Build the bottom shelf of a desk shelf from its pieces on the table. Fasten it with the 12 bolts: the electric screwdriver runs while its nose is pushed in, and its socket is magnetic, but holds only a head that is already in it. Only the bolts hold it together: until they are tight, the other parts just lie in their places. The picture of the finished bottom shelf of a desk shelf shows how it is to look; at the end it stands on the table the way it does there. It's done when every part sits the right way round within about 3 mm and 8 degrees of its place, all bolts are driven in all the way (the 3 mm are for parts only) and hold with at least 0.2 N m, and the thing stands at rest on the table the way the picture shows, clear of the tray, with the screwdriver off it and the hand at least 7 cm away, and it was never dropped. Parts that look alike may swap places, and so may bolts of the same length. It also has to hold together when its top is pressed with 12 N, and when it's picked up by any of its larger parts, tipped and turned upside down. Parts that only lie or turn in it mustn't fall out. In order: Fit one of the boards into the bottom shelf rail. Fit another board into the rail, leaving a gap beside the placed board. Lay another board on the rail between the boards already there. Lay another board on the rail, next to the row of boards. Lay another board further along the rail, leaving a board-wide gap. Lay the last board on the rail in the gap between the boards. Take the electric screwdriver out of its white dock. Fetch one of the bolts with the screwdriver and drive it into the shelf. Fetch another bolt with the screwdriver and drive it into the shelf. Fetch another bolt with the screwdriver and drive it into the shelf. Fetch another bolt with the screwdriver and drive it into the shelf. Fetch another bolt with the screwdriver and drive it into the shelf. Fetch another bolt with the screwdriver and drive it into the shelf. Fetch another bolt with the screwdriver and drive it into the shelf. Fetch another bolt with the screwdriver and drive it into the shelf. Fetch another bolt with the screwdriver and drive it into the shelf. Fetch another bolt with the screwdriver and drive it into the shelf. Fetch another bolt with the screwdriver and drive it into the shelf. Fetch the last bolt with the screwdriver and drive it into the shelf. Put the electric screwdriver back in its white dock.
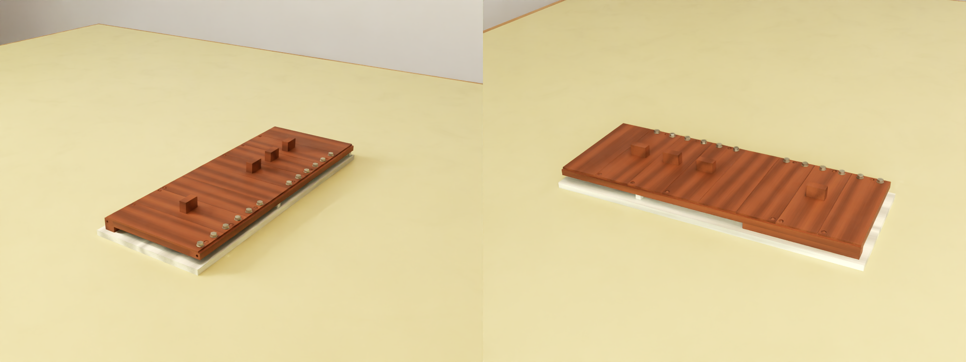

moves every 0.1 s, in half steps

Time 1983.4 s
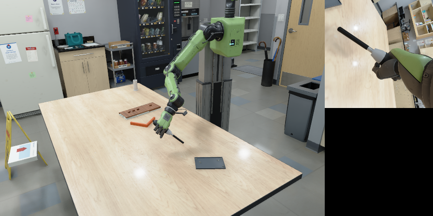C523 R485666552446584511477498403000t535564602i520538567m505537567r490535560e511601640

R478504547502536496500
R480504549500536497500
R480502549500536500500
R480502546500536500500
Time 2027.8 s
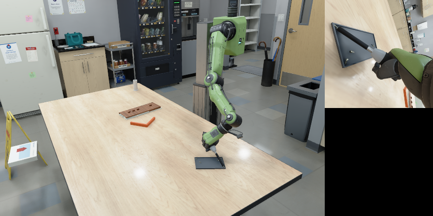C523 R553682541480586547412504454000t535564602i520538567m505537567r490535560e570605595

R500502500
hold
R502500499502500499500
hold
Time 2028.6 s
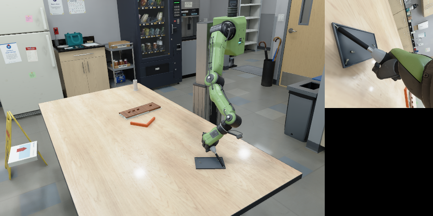C523 R553683540481586547411505454000t535564602i520538567m505537566r490535560e571605594

R503494498m501510493
hold
R502494499
Rr499510493
R502494496
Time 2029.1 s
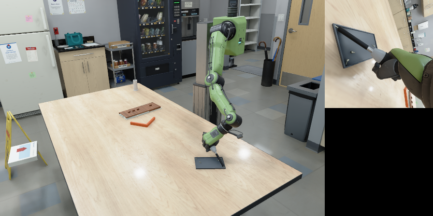C523 R553682540481586547411505454000t535564602i520538567m506537567r490535560e571605594

R502494496500500500500i501506491
hold
R502494496m500510492
hold
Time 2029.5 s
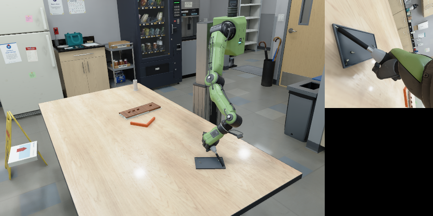C523 R553682540481586547411505454000t535564602i520538567m506537567r490535560e571605594

hold
Rm499510493
R502498499
R500496500498500501500
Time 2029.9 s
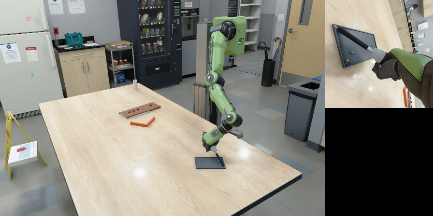C523 R553681540480586547412505454000t535564602i520538567m505537567r490535560e571605594

R498496504497498502500
R496494505497498502500
R495494506497498502500r500509493
R496492505497498502500
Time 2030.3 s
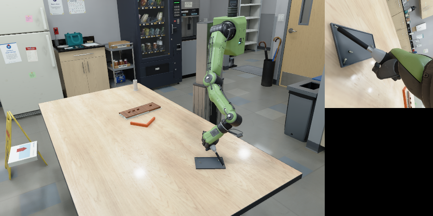C523 R552681541478586546412503453000t535564602i520538567m505537567r490535561e568606596

R496494505
R497494502498498501500
hold
R500496500m500509492
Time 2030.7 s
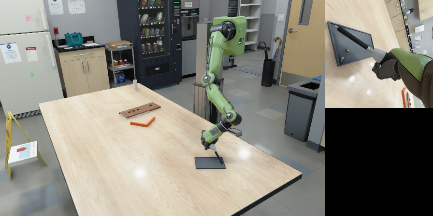C523 R551680542476586545413501451000t535564602i520538567m505537567r491535561e566606597

hold
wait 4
Rr499509492
Rm501510492
hold
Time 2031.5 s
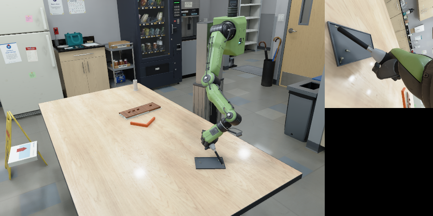C523 R551680542476586545413501451000t535564602i520538567m506537566r491535560e566606597

hold
hold
hold
Rm499510493
hold
hold
hold
Rr499510493
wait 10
Ri500507491
hold
hold
hold
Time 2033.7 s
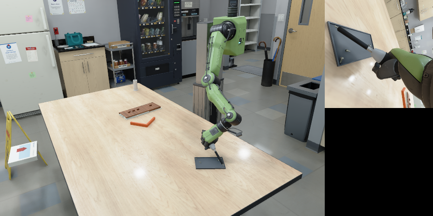C523 R551680542476586545413501451000t535564602i520538567m506537567r490535561e566606597

hold
hold
Ri501506490m501509492
hold
hold
hold
hold
Rm500510492
hold
hold
hold
Rm499510493
hold
Rr499509492
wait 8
Rm500510492
hold
hold
Ri501507491
hold
hold
Rr499510493
hold
hold
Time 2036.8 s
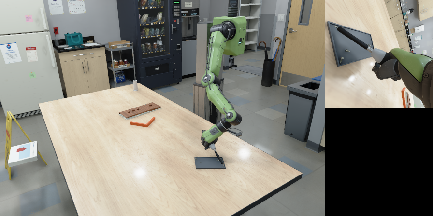C523 R551680542476586545413501451000t535564602i520538567m506537567r490535560e566606597

hold
hold
Rm501510493
hold
hold
hold
hold
Rm500510492
hold
Rm499510492
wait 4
R500496500
R500486500498498501500
R500476500497498502500
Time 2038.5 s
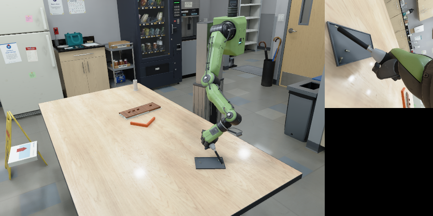C523 R551679542475586545413500451000t535564602i520538567m505537567r490535561e565606598

R499474498495498504500
R499474498497498502500
R500474500498496504500
R500478497498494501500
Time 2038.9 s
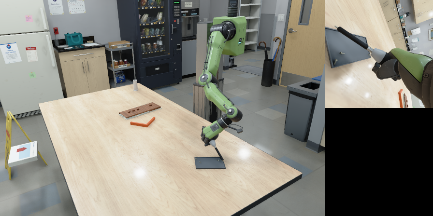C523 R551673541472586542414497449000t535564602i520538567m505537567r490535561e562606599

R503490490499490498500
R505500481498482494500
R509506473498472491500r500509492
R510508467498466491500i500506490
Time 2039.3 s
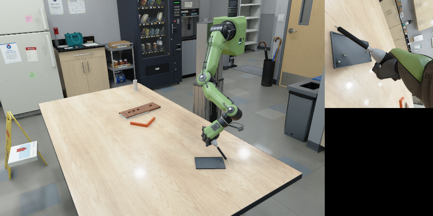C523 R551673538469587539419498441000t535564602i520538567m505537567r490535561e560605600

R513508465497464490500
R513506465495464491500
R513506467497464492500
R513506467496462495500m500510493
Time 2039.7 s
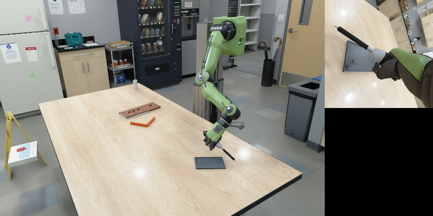C523 R553675530465589528440502420000t535564602i520538567m505537567r491535560e557605601

R513504467496462495500
R513502467495462496500
R514500469495464496500
R514498472493464498500
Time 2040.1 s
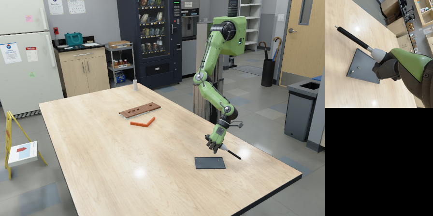C523 R555676523461590516464501407000t535564602i520538567m505537567r491535560e555605601

R514498472494462499500r499510493
R513498475494462499500
R515496473493464501500i501507491
R514496476494464502500
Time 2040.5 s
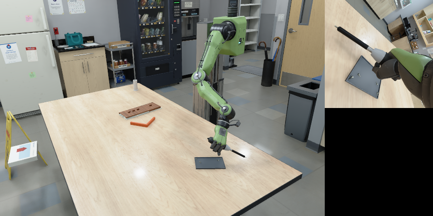C523 R557675517458591503487498401000t535564602i520538567m505537567r491535560e552604602

R514494476494464502500
R514494479492464503500
R515492481492462503500
R515492483491462505500
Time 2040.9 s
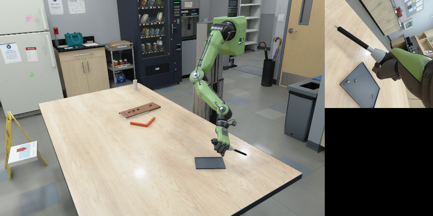C523 R560674511456589486518493402000t535564602i520538567m505537567r491535561e549602603

R515490483491464505500
R516490485491466505500
R516490488489466506500
R516490488489464506500
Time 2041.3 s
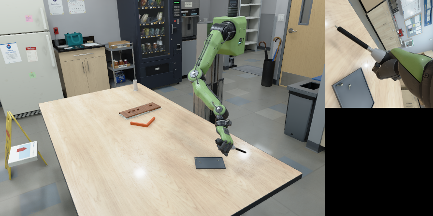C523 R563672506458586469543488410000t535564602i520538567m505537567r491535561e546601604

R515490491489464506500m501509492
R515488493488466507500
R514484495488466507500
R514484495488466507500r498509493
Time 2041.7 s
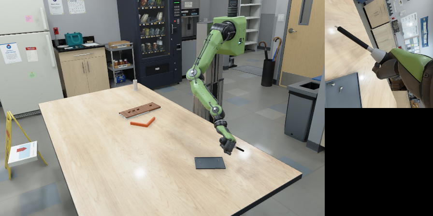C523 R566669503464580452565484425000t535564602i520538567m506537567r491535561e544600604

R513484497486466508500
R514484499486468508500m500510492
R516482501485468507500
R515480503485468507500
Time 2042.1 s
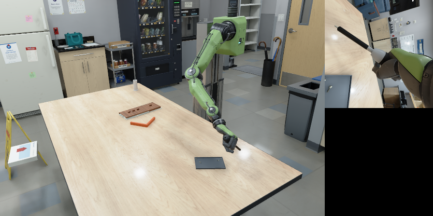C523 R570666501473572436582482445000t535564602i520538567m506537567r490535561e542598604

R514478505483468508500m499510492
R514478505482468509500i501506490r500509493
R512478506482468509500
R512478509482470506500
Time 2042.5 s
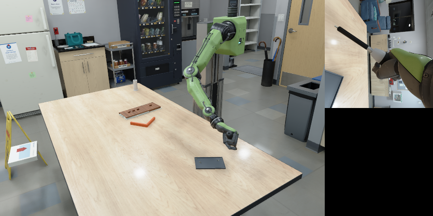C523 R573661501485562423593483468000t535564602i520538567m505537567r490535561e540597605

R513476510481470508500
R513474510479470506500
R511474511479470506500
R510474513478472507500
